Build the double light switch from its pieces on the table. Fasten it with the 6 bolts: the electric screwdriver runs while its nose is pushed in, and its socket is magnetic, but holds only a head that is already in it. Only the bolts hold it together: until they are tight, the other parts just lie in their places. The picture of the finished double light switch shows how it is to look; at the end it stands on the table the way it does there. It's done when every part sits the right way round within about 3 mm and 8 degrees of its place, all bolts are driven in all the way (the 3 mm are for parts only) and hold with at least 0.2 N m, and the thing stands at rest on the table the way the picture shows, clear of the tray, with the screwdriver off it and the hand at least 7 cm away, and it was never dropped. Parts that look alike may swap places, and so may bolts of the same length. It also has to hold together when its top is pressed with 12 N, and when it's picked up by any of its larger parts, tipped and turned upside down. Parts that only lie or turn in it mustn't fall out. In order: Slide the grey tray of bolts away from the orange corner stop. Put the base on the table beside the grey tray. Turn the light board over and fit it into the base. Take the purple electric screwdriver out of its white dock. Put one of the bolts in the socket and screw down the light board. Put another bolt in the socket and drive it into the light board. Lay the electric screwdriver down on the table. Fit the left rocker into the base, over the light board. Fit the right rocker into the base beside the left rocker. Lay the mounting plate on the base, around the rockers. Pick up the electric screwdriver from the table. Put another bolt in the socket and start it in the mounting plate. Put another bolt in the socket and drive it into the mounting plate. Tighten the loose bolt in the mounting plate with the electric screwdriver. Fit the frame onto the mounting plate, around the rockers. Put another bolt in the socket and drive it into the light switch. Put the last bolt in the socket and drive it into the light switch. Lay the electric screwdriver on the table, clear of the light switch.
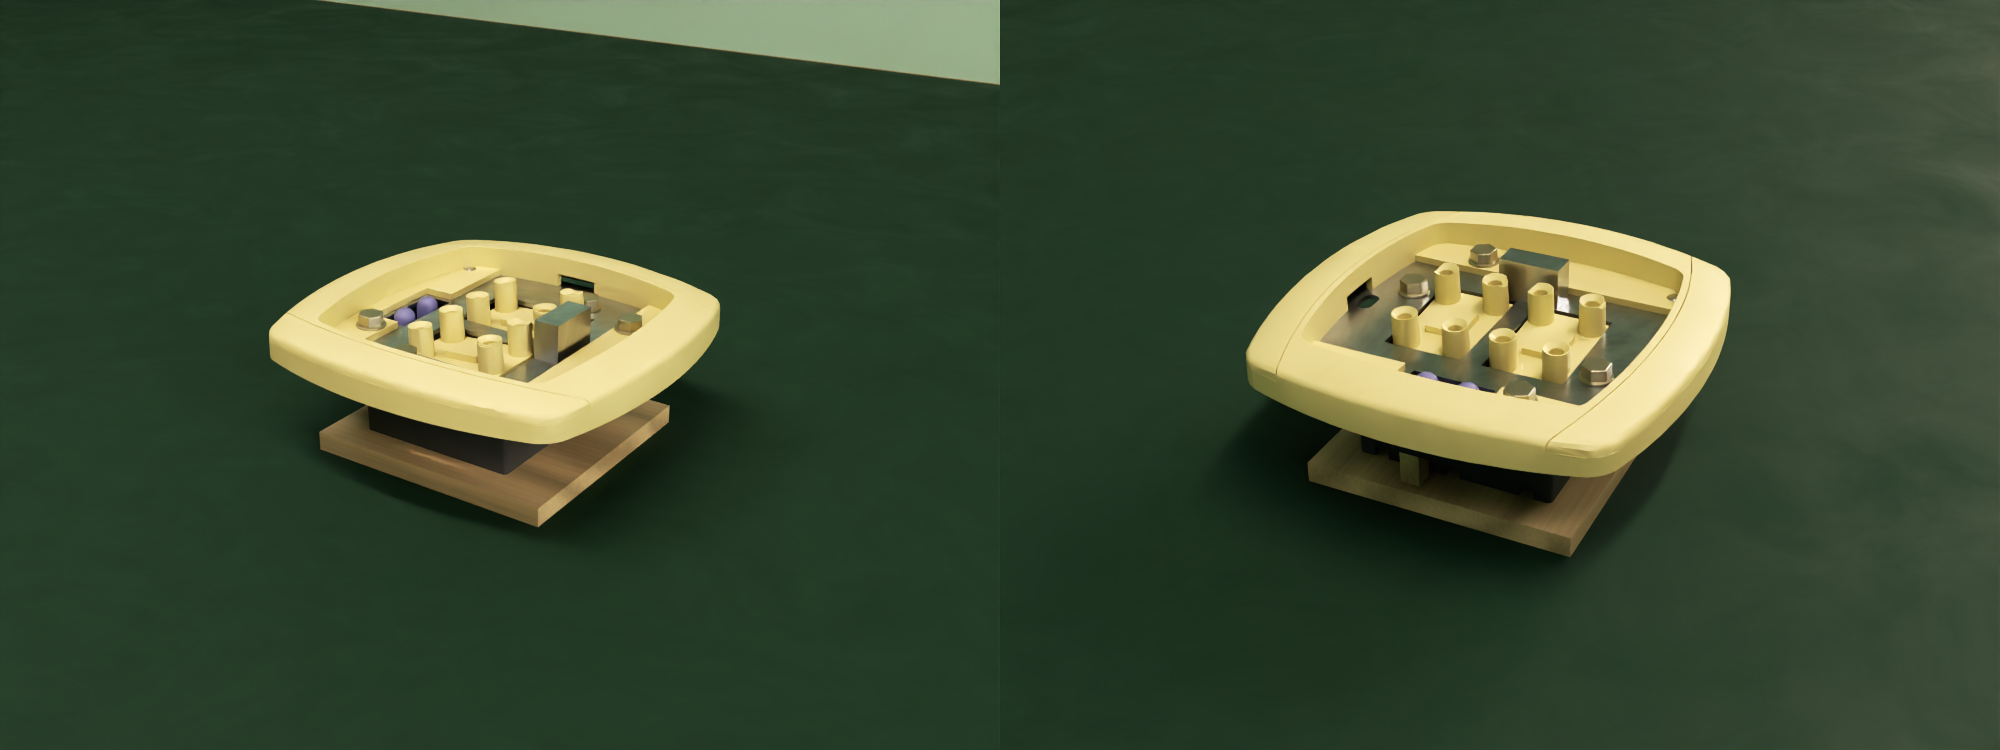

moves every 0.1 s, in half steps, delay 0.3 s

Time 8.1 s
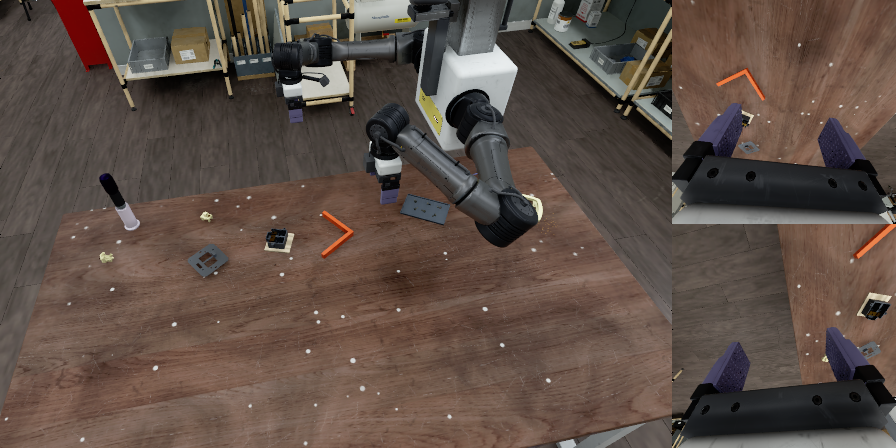C548 R462694541501600499521499402094e478683613 L525684442500600500521500402094e590675409

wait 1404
B500500501
B500500506
B500499513
B500499521
B500498529
B500498536
B500498542
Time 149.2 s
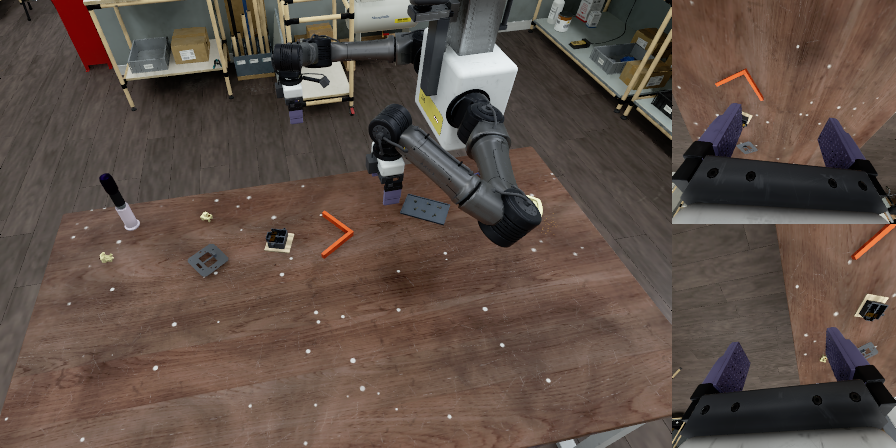C548 R463694537501600499524499403094e476683609 L528684440500600500524500403094e595675409

B500497549
B499497555
B499497560
B500496565
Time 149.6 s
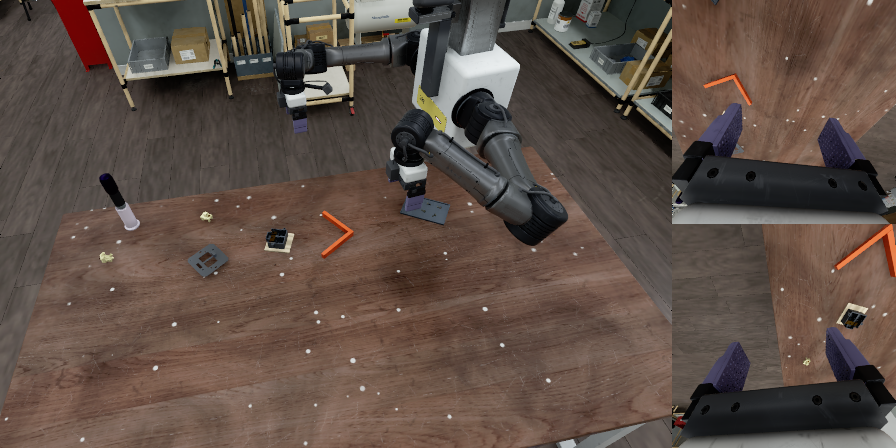C548 R466694523501600499535499406094e471682594 L542684434500600500535500406094e614675412

B499495570
B498495573
B498495577
B498496579
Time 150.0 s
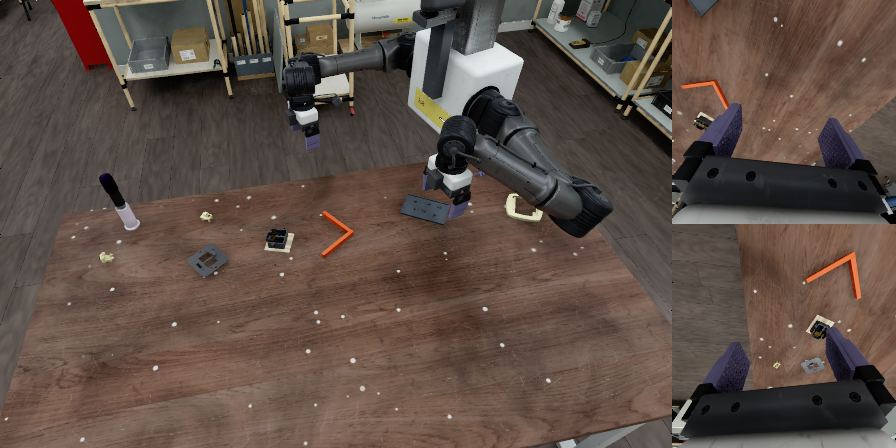C548 R475694501501600499552499415094e467682572 L567684428500600500552500415094e643675420

B498496581
B497495582
B496495584
B496495584
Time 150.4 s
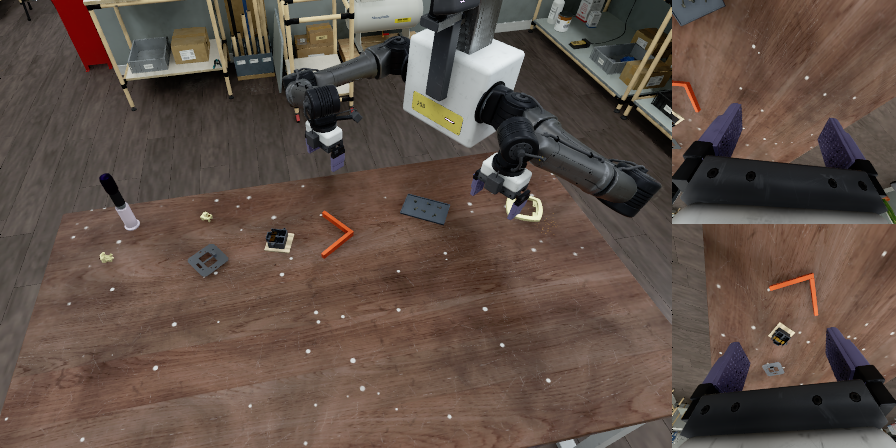C548 R493694478501600500571499429094e469682543 L600684428500600500571500429094e676675439

B497496582
B497496580
B496497578
B496497576
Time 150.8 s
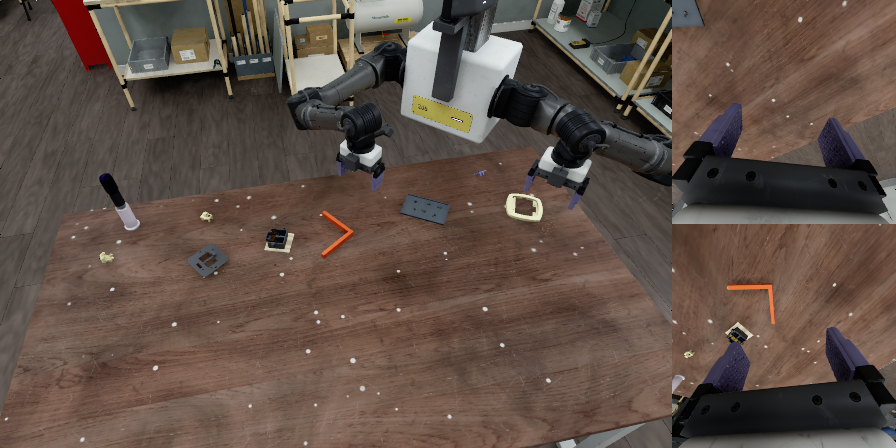C548 R518694458501600500586499449094e478682515 L634684437500600500586500450094e705675466

B496497573
B496498568
B497498564
B497499559
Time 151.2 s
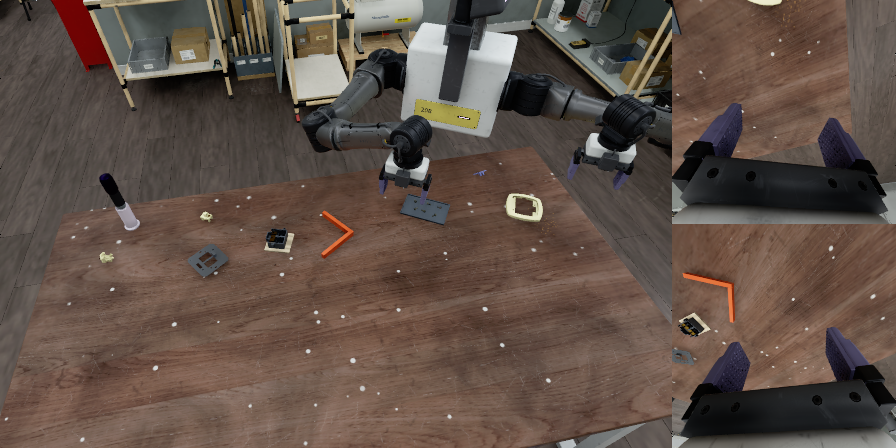C548 R546694446501600500596499471094e493682493 L663684453500600500596500471094e725675497

B497499553
B497499546
B498500540
B499499533
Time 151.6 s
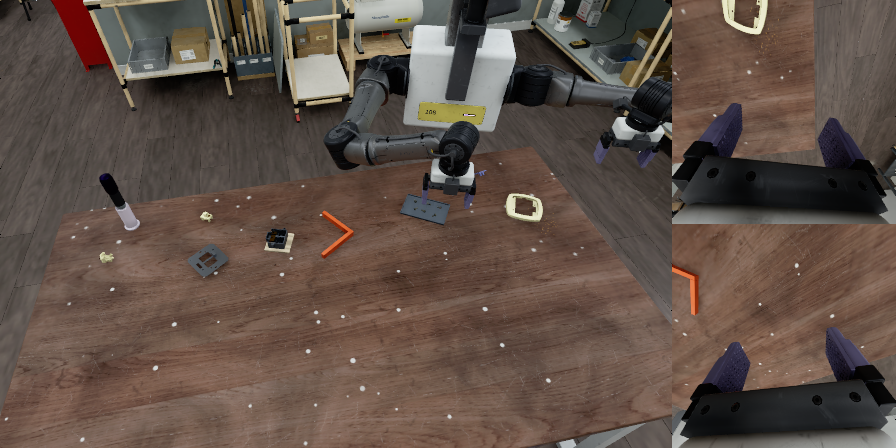C548 R570694441501600500599499490094e509682477 L684684470500600500599500490094e736675524

B499499526
B499500519
B499500512
hold
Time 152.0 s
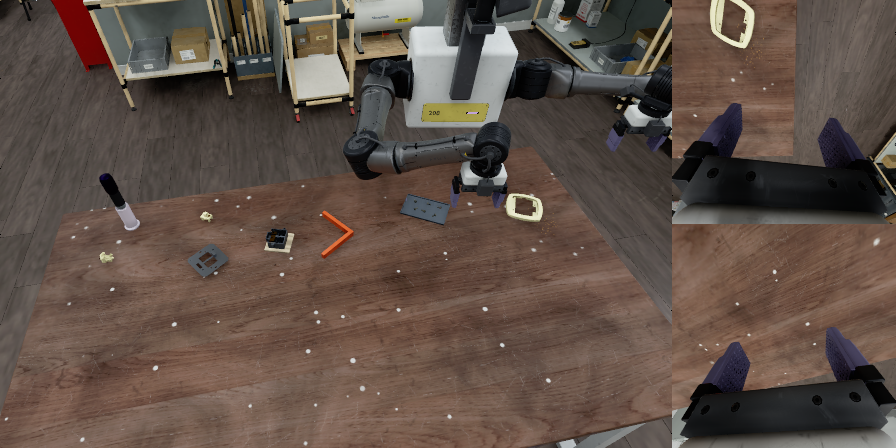C548 R585694440501600500600499501094e519682470 L695684482500600500600500501094e740675540

hold
hold
hold
hold
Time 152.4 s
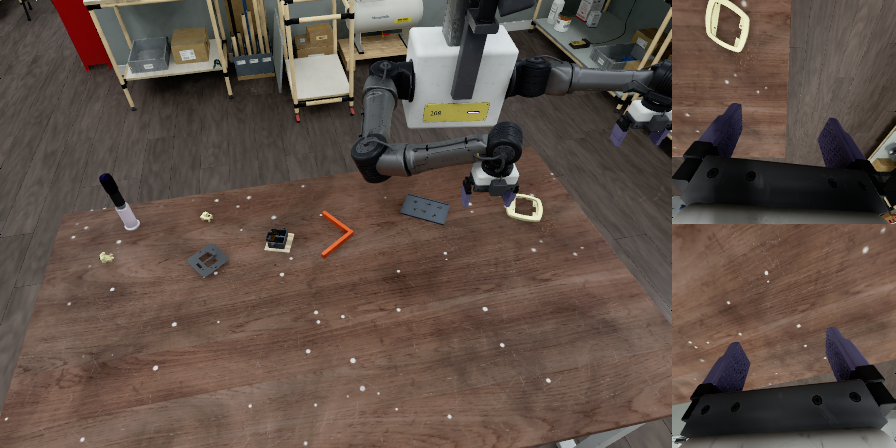C548 R589694441501600500600499504094e521682469 L698684486500600500600500504094e741675544

hold
hold
hold
hold
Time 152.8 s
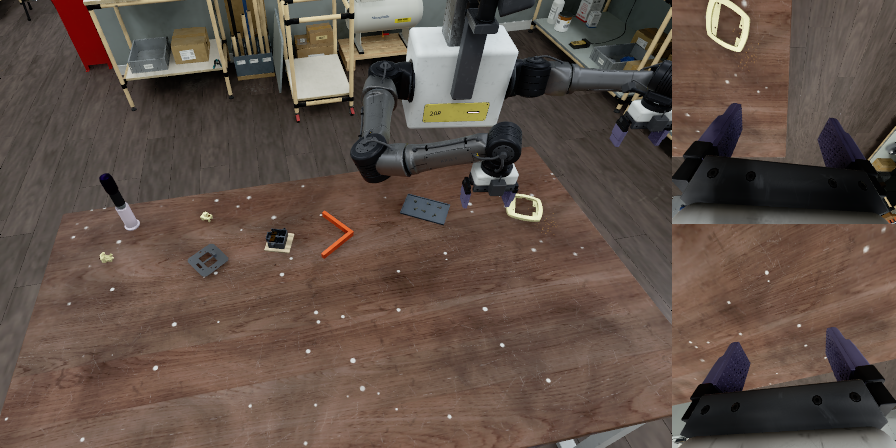C548 R589694441501600500600499504094e521683469 L698684485500600500600500504094e741675544

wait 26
L498502499500502500461
L489506501500504500500
L477512502499510502500
L458522502499520502500
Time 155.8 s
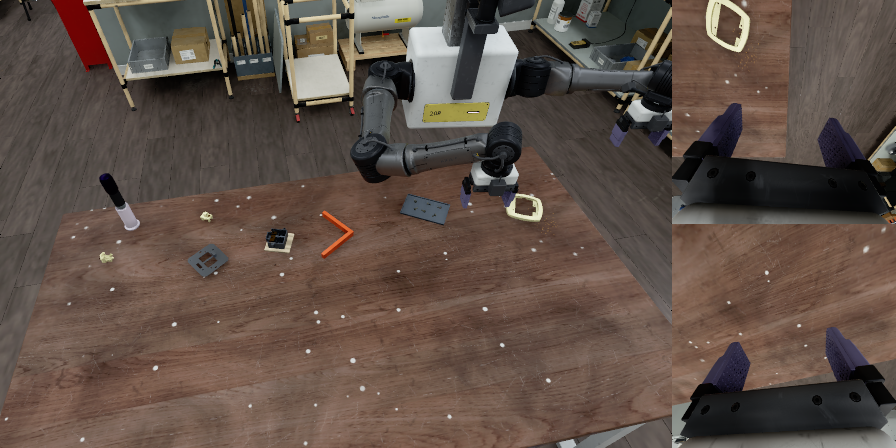C548 R589694441501600500600499504094e521683469 L697684485500600500600500504094e741675544

L441532504497530503500
L428538504496538505500
L420542504496542505500
L415546504497542503500
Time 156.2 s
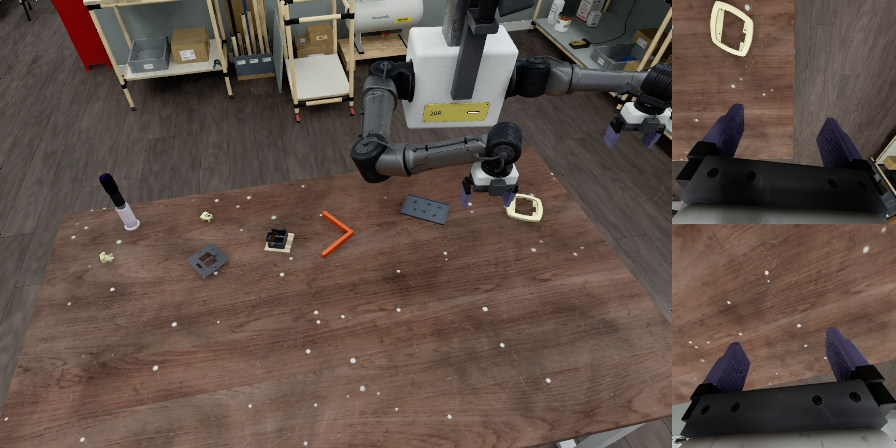C548 R589694441501600500600499504094e521683469 L690688486499600500600501493081e740675541

L415548504496542505500
L413548504498544506500
L413546504498544506500e472508438
L413546506496542505500
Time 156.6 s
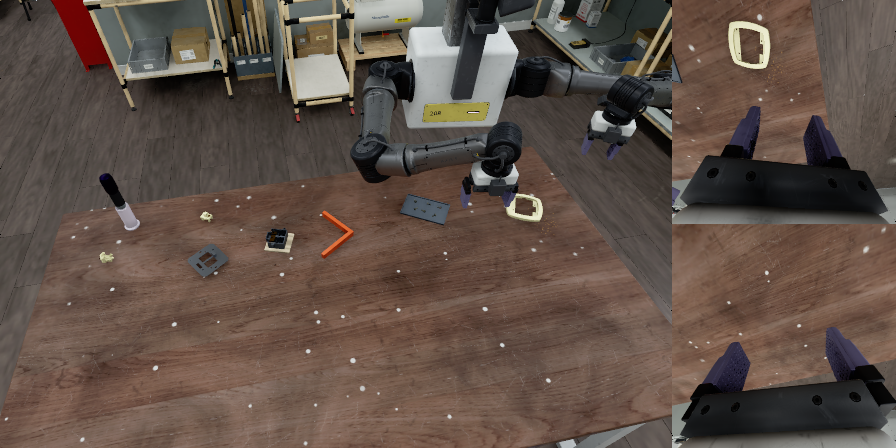C548 R589694441501600500600499504094e521682469 L672697486496600498593503462055e737677531

L413546506496542505500
L413546506496542505500
L415544504496544505500
L415546504496544505500e445524432
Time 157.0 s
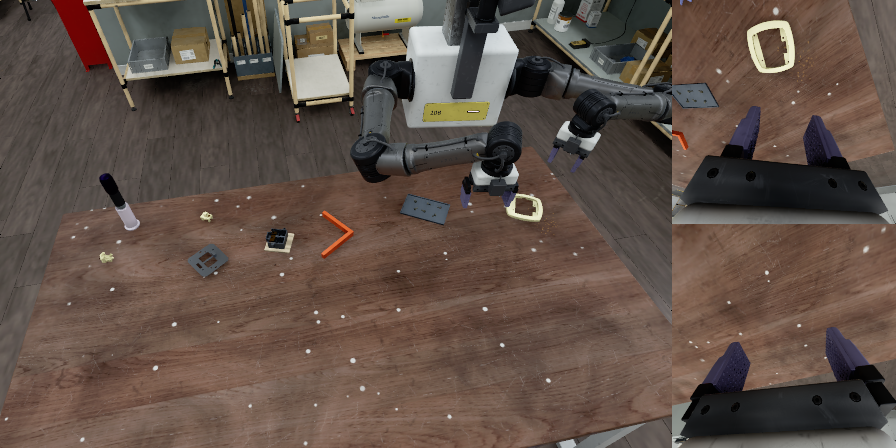C548 R589694441501600500600499504094e521682469 L653707487492600498575505434055e730680516

L415546506496542505500
L415546506496542505500
L415546506496542505500
L415546506496542505500
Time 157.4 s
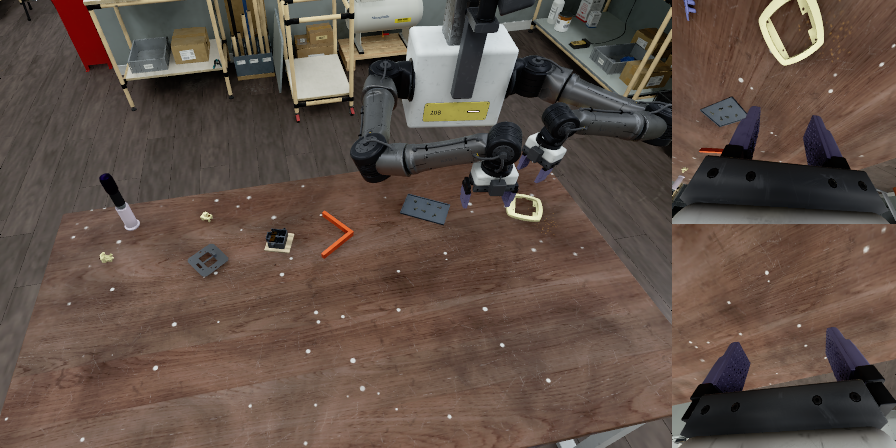C548 R589693441501600500600499504094e521682469 L634717488488599499549505413055e717686501

L415546506496542505500
L417546505496544505500e424530453
L417546505496544505500
L417544505496542505500
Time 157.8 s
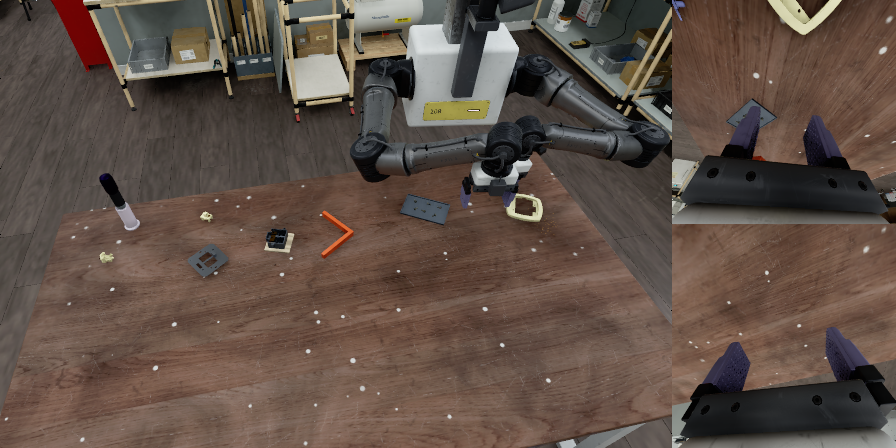C548 R589694441501600500600499504094e521682469 L614728490484599501519504402055e701694488

L417540505496540505500
L426540505497538503500
L438534505499532504500
L457524504499522504500
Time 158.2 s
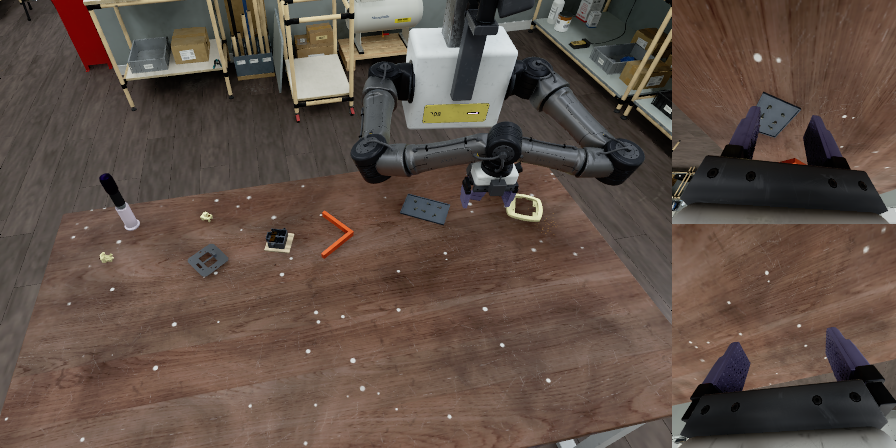C548 R589693441501600500600499504094e521683469 L595738491482598504486502401055e684701480

L476514503498512501500
L489506501
L498502499500502500500
hold
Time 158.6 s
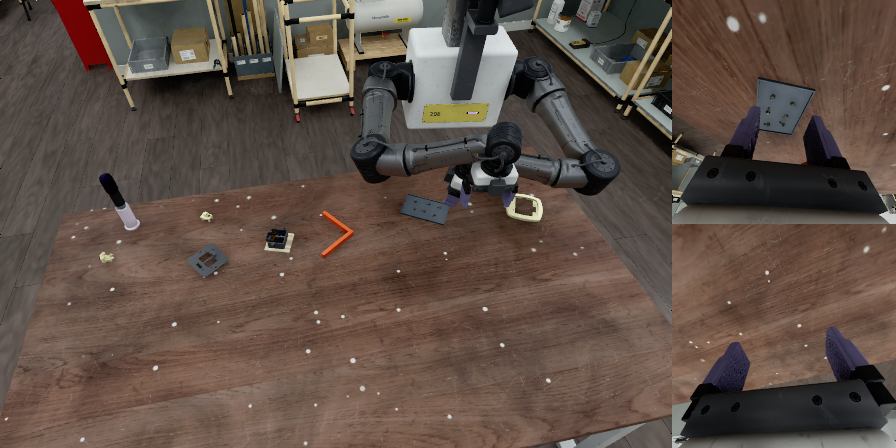C548 R589694441501600500600499504094e521683469 L583744493481598507466500406055e673705478

hold
hold
hold
hold
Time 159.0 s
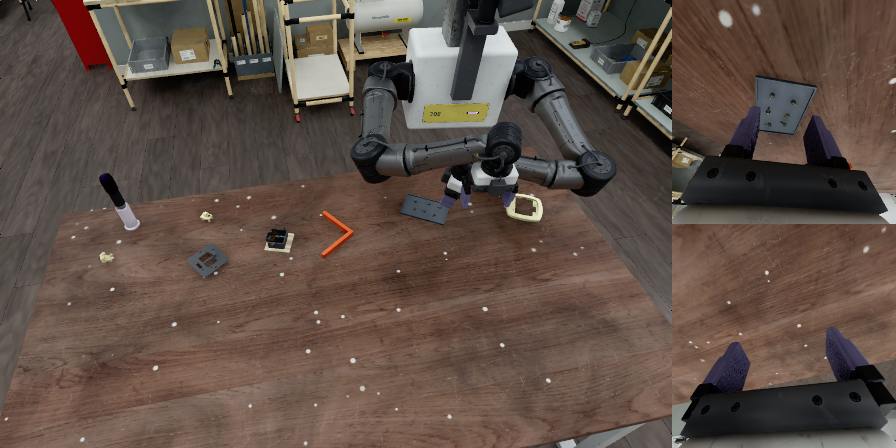C548 R589694441501600500600499504094e521683469 L582745493481598507464500407055e673705478

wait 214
L498506499500500500506
L498516501
L495530503
L493542504
L493550504
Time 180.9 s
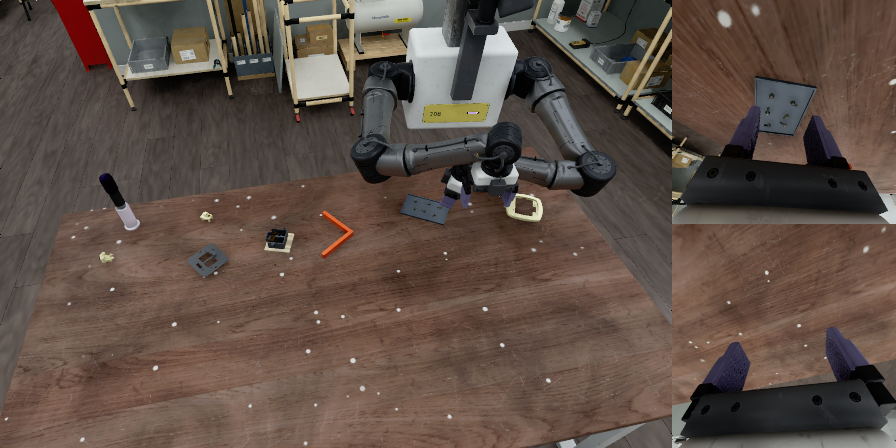C548 R589694441501600500600499504094e521683469 L582746493481598507464500407061e673706478

L493550504
L493542504
L493530504
L496520501
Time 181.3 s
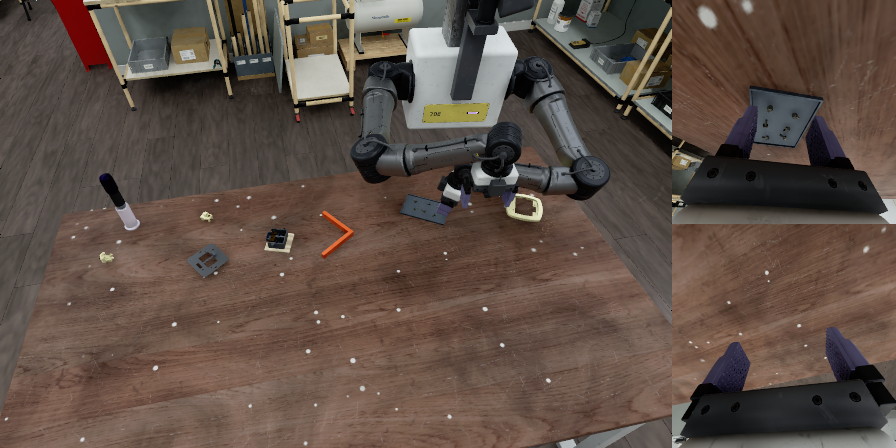C548 R589694441501600500600499504094e521683469 L581756493482598507464500407061e672712479

L498514499
L500508500
L502504501
L507502498
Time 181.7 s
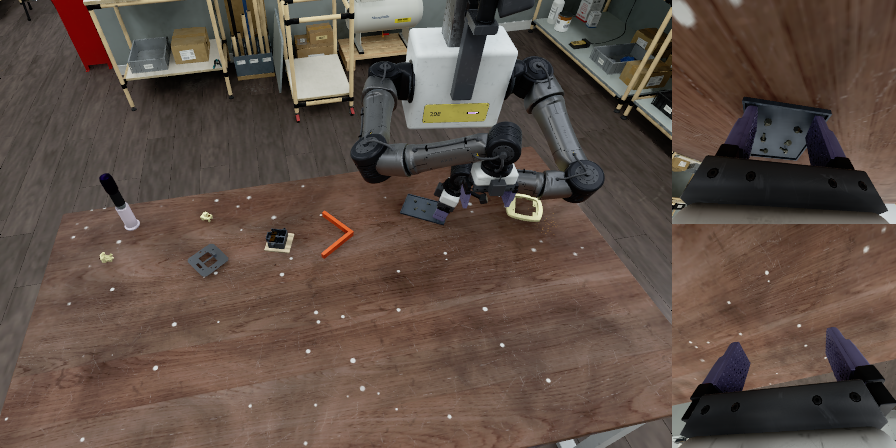C548 R589694441501600500600499504094e521683469 L579762494481598507464500407061e671715480

L516502494
L531502488
L547502480
L566502473
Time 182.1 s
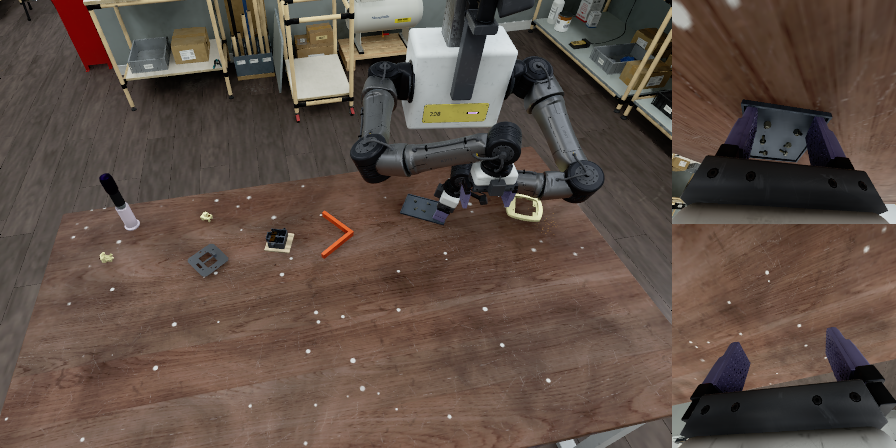C548 R588694441501600500600499504094e521683469 L580762494481598507464500407061e672715481

L575504470
L583504464499504498500
L590504457499508498500
L583504458499512498500e564472525
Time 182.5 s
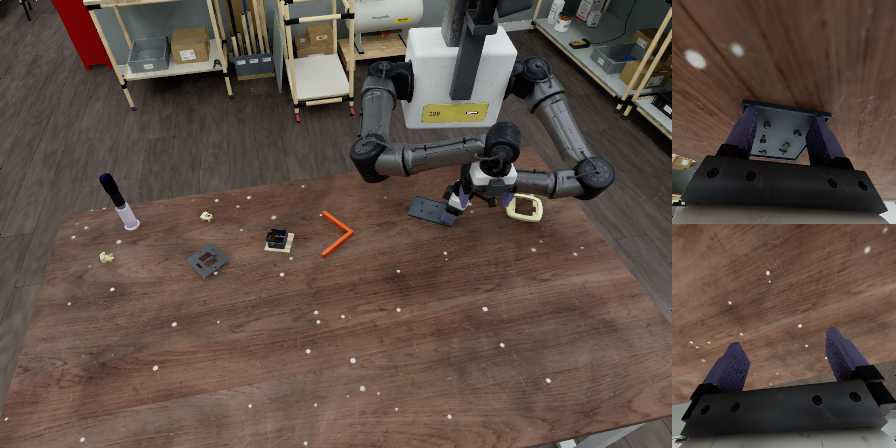C548 R588694441501600501600499504094e521683469 L589761490480598508463500407061e682713483

L575504457499512498500
L571504456499510498500
L576504455499508498500
L579504456
